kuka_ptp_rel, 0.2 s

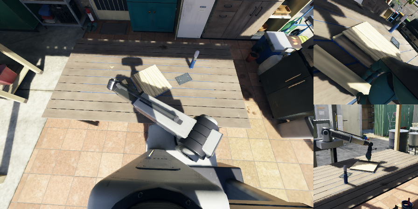R joints -55 72 167 -30 -86 118, 470 432 22, -4 7 -100, 54 -84 -8, 29, tips 15 25 122, 23 69 123, 6 69 123, -8 28 65, -17 31 57. Torso joints 690. Base. Camera 9 175 884, 36 1 -93, 3 -100 0

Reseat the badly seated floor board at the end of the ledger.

PTP_REL {A1 0.01, A2 -0.17, A3 0.0, A4 -0.01, A5 0.15, A6 0.08}
GRIP(14.4)
